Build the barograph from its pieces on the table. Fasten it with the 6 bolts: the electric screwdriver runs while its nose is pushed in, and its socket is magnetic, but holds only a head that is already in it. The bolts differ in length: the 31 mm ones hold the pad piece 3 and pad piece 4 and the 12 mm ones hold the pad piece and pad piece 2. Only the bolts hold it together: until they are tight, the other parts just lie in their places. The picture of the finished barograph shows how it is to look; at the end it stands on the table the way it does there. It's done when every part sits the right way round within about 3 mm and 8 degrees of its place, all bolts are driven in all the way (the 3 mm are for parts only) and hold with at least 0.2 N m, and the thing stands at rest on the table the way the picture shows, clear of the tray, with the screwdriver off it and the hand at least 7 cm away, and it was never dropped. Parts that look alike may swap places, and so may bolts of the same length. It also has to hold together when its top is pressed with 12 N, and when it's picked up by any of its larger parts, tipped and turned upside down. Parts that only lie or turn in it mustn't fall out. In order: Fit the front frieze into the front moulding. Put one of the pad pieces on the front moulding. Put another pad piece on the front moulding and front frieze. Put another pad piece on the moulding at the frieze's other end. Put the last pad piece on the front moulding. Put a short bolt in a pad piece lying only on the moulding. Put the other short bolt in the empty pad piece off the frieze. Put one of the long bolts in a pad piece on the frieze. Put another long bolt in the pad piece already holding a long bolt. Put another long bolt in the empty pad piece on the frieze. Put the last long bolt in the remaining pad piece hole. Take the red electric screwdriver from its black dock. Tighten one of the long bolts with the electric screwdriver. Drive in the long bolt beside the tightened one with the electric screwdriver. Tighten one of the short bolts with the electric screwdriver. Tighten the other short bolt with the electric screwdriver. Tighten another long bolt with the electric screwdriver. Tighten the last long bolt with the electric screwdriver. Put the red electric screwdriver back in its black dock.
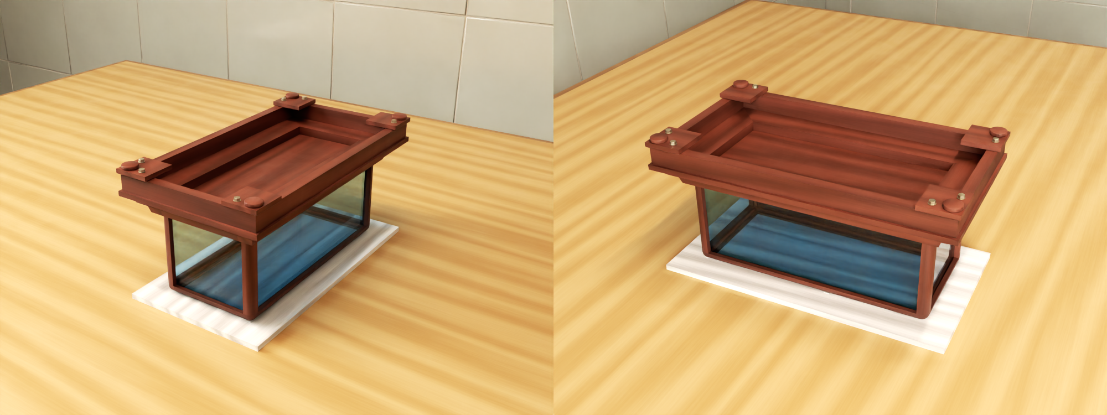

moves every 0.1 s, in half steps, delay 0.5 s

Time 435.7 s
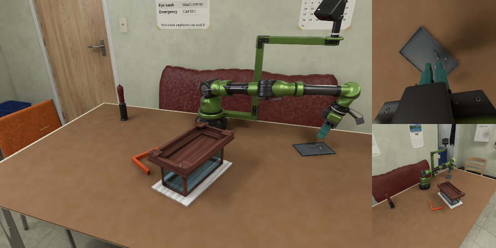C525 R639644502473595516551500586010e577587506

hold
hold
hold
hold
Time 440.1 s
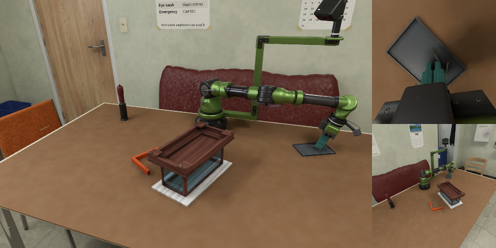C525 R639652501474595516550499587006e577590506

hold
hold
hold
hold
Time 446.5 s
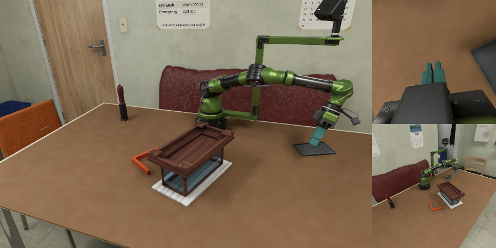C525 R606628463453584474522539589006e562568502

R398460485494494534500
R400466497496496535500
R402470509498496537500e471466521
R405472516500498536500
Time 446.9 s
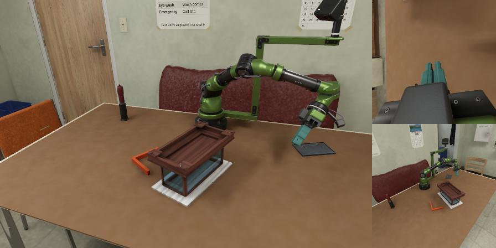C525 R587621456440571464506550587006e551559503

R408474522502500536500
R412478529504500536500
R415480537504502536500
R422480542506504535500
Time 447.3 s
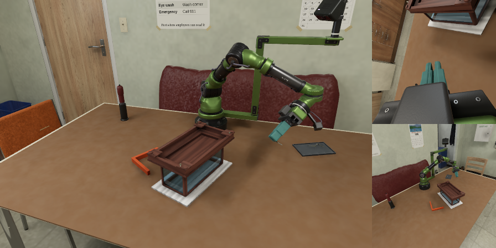C525 R564613454426552458489552585006e543550508

R429482545508504535500
R433484548508506535500
R436488554510508535500
R441488557510508533500e504494511
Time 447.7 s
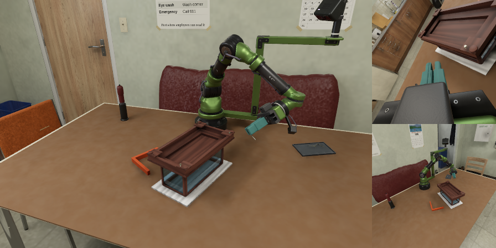C525 R542607461413528459474544586006e540543514

R445486560512508532500
R452486565512510532500
R460486572512512532500e532496519
R465492579513512530500e540500518
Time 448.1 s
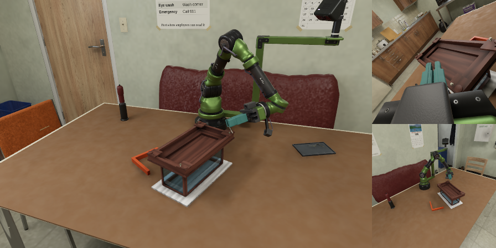C525 R529604470407509463468532589006e540539519

R471500578513512526500
R479514556507508519500e531518489
R485526531504506510500
R490528512
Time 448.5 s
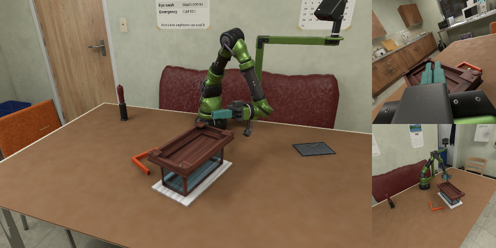C525 R516601487406486470468514594006e544538522

R494524501
R498514498500500500500
hold
hold
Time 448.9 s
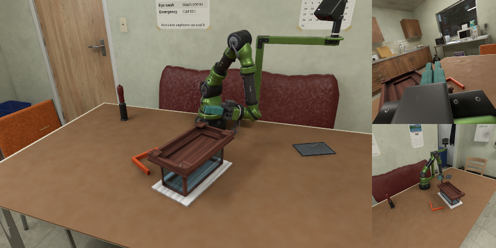C525 R512604497407475474472505596006e550542520

hold
hold
hold
hold
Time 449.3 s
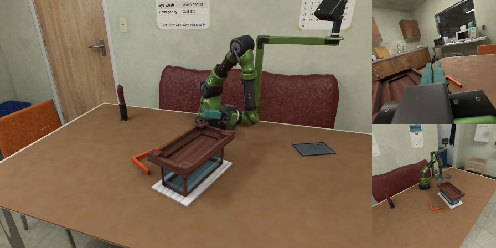C525 R511607497407475474472505596006e551545516

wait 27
R500502500
R502506498
R502506498
hold
hold
hold
hold
hold
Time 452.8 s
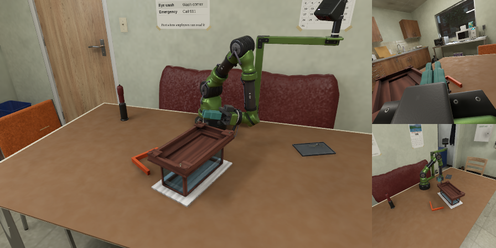C525 R511608497407475474472505596006e551545516

R500504500
R500506500e508506499
R500506500
hold
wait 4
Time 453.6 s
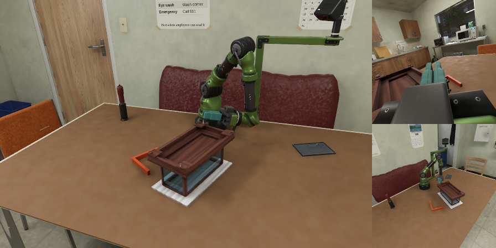C525 R511608497407475474472505596006e552546515

R500502500
R500504500
R500504500
R500504500
R500506500
R500508500
R500508500
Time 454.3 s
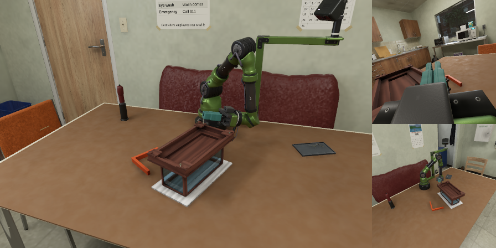C525 R511609497407475474472505596006e553547515

R502508500
R500510502
R500510502
R500510500
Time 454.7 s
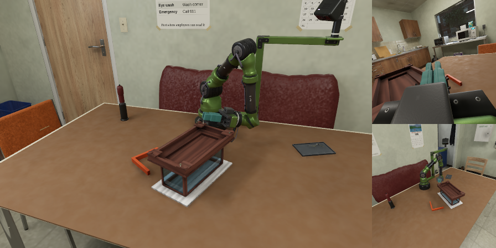C525 R511611497407475474472505596006e553548514

R500510498
R500508498
R500504500
R500502500
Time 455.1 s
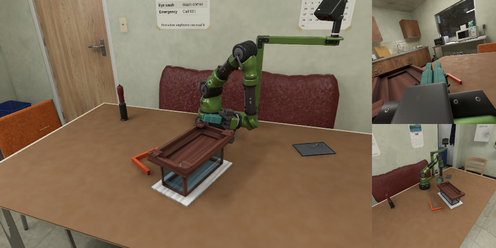C525 R511612497407475474472505596006e553550512

hold
hold
hold
hold
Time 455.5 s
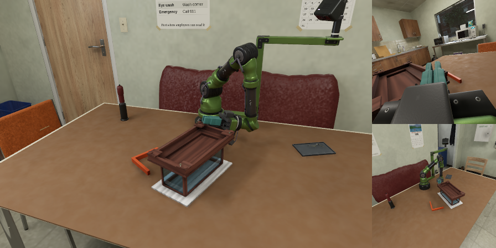C525 R511614497407475474472505596006e554551511

R500500500500500500514
R500500500500500500506
hold
hold
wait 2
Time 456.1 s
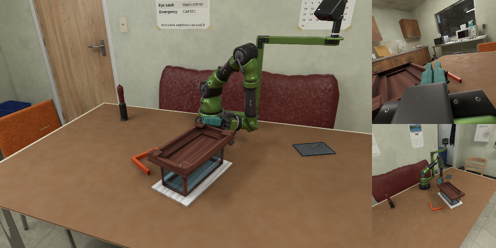C525 R511614497407475474472505596006e554551510

hold
hold
hold
hold
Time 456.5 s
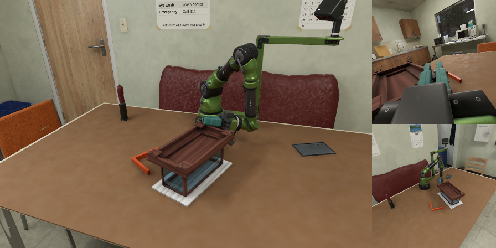C525 R511614497407475474472505596012e554551510

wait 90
R508494501
R519486503500500500503
R532480497504494497500
R540480487511488492500
R543486476516484489494
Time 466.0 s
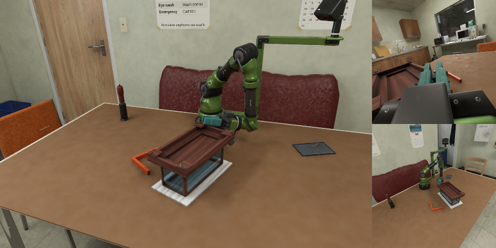C525 R512614497407475474472505596012e554551510

R541496469520478486500
R541504465524476486500
R539506465524476488504
R541506467522474488500
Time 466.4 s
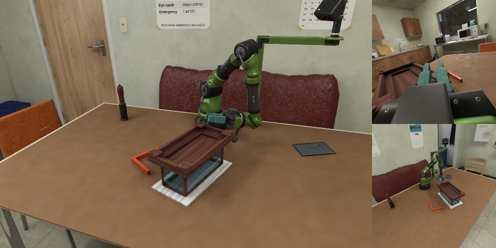C525 R518610496407479469468502595015e555546517

R546506470522474488500
R548504473525474490500
R549504477525472492500
R549504479523472492500
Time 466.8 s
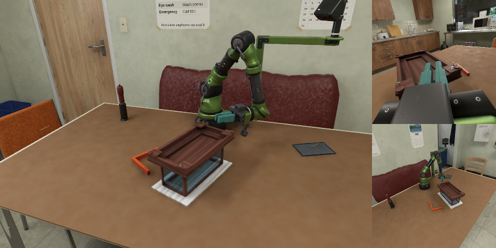C525 R528611488414497450450489586008e552540523

R549504479523472492500
R552506481523472492500
R554510485521472494500
R554510485521472494500
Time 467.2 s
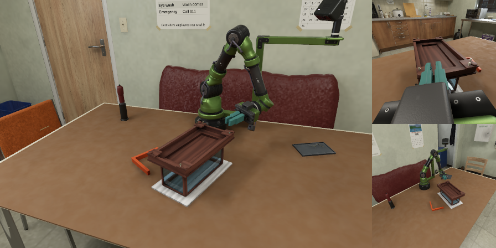C525 R537612483424512436435480573009e547535529

R556508484521472494500
R555508487522470496500
R555510491522470498500
R556512492522470496500
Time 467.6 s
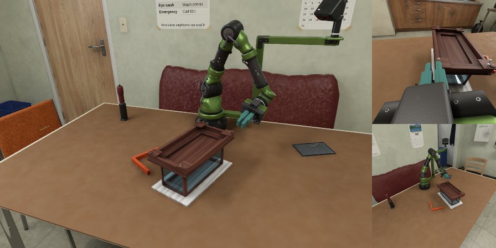C525 R549613479440528425420472553009e543532534

R558514496522470496500
R559514498520468499500
R559512500520468499500
R559510502520470499500
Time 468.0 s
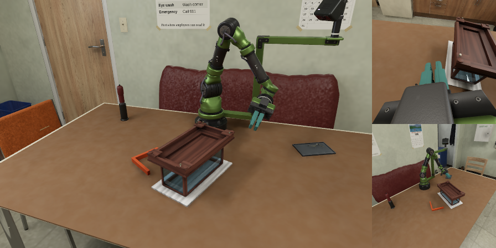C525 R561615476459543420410468529009e539530537

R562512504518470499500e491500493
R562514506518468499500
R562516506518468499500
R563516510518468499500
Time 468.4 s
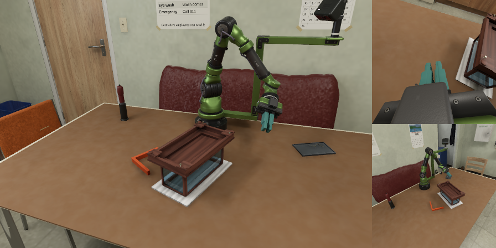C525 R576619476481558421406467498009e537529539

R564518515518466501500
R562520520518466501500
R563520522516468499500
R563522524516468499500
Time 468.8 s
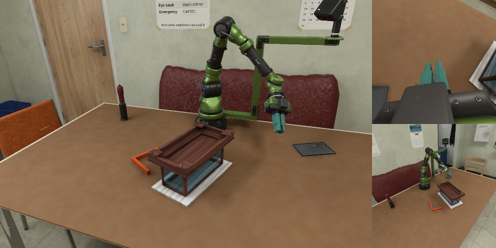C525 R590622477500568427409469472009e536529537

R563522526516466501500
R561520526516466501500
R560520530516468499500
R560522532514468500500
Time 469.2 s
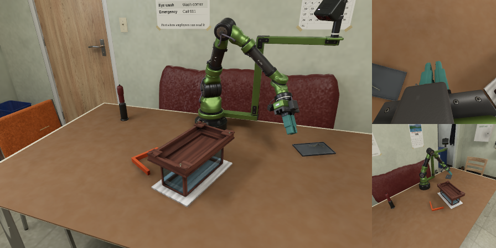C525 R602625481514576437418473449009e537531533

R558526533514466500500
R554524533514466500500e508536450
R553520536514466500500
R551520538514466500500
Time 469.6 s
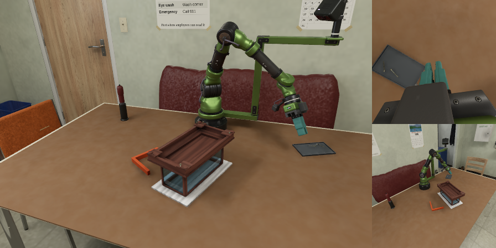C525 R617631488529584455436482425009e539535525

R552522542514466500500
R547530539514468500500
R542536533512472500500
R526542522508482499500
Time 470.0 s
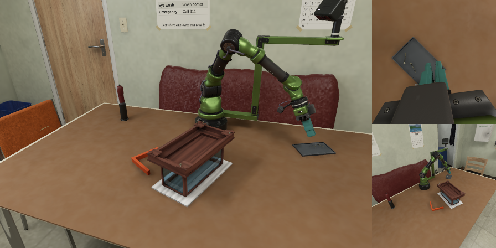C525 R628635495538588471455489411009e541542515

R510542508
R500530500500498500500
hold
R498502500
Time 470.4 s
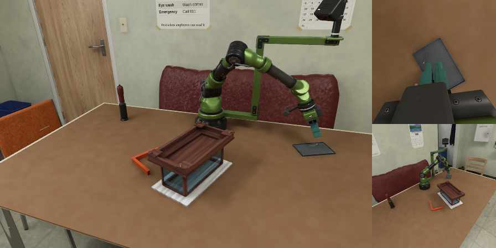C525 R639643504542590491480500402009e546553506

hold
hold
hold
hold
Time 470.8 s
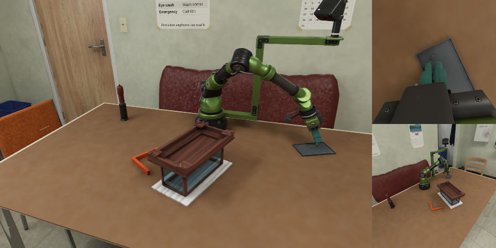C525 R640648505543590492482500402009e549556504

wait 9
R500502500
R500516500500502500500
R502528500500504500500
R502520500500504500500
hold
R500500500
hold
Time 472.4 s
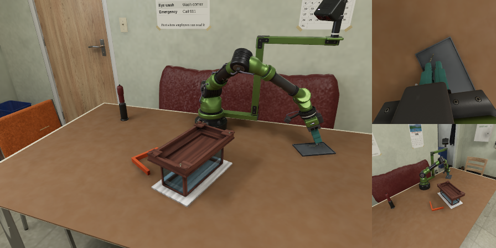C525 R639650505543590492480500402009e549557504

hold
R500502500
R502508500
R502514500
R502512498
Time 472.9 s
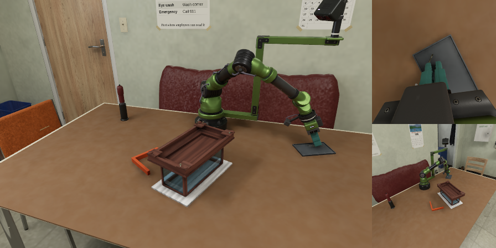C525 R640652505542590491479500402009e551557504

hold
hold
hold
hold
R500506500500500500491
